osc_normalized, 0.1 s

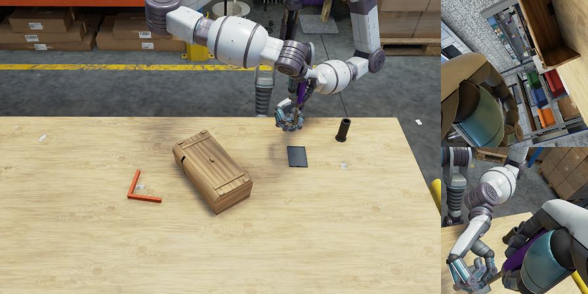R 503 -41 350, 1 -2 -100, -64 77 -3, 19, tips 22 37 154, 33 77 155, 9 77 154. L 508 -39 197, 98 17 -12, -18 97 -14, 0, tips 25 -51 133, 28 -65 136, 9 -54 86. Base. Camera 1587 -331 1260, -68 1 -73, 1 100 1

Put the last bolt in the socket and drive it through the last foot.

[0.000, 0.011, 0.018, 0.000, 0.000, 0.000, 0.92, 0.000, 0.000, 0.000, 0.000, 0.000, 0.000, 0.000, 0.000, 0.000, 0.000, 0.000, 0.000, 0.000, 0.000, 0.000, 1.00, 0.000, 0.000, 0.000, 0.000, 0.000, 0.000, 0.000, 0.000, 0.000, 0.000, 0.000, 0.000]
